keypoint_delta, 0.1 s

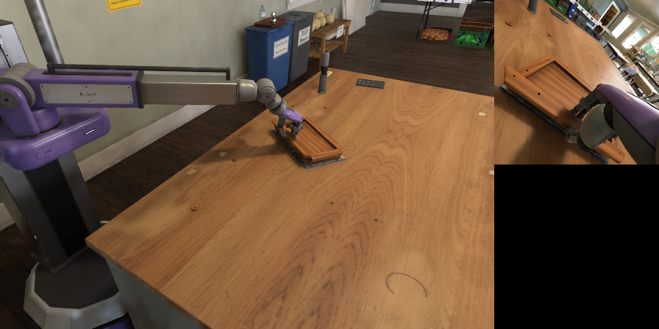R 151 638 1103, -1 100 -1, 95 1 33, 22, tips 15 28 122, 24 64 123, 6 65 122, -8 29 65, -17 31 57. Base. Camera 698, -1 58 82, 100 2 0

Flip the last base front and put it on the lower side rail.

R498502500519500505491499496t502508498i499495499m501498499r500500499l500500501
